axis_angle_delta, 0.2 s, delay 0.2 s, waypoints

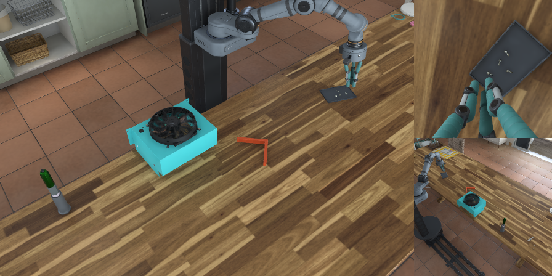R 682 288 60, 19 0 -98, -51 -85 -9, 15. Base. Camera 1417 -1091 1205, -56 40 -72, 61 79 -4

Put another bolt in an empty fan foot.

position: -0.3 0.0 -0.6; rotation: 0.00 0.00 -1.00 3.3
base: 0.0 0.0 0.0
